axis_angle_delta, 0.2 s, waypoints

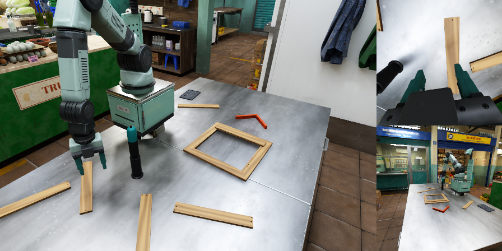R 127 -407 104, 0 0 -100, -54 -84 0, 62. Camera 711 -725 649, -45 72 -53, 84 54 2

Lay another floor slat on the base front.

position: -4.8 1.3 -0.8; rotation: 0.00 0.02 -1.00 1.8
